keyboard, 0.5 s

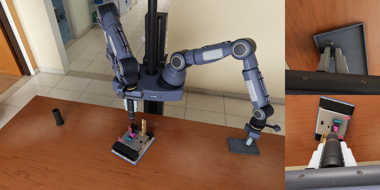R -61 645 709, 0 100 0, -97 0 24, 32. L 561 897 707, 0 100 0, -47 0 -88, 9. Base. Camera 915, -1 62 78, 100 1 0

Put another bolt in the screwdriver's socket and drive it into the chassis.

R> x32 L> a1 f4 x9
